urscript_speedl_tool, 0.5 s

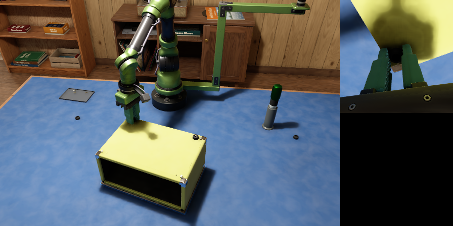R -143 652 820, 0 100 0, -61 0 -80, 20. Camera 814, -1 61 79, 100 1 0

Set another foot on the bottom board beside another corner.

speedl(in_tool([0.001, 0.001, 0.003, 0.00, 0.00, 0.00]), a=5)
rq_move(160)
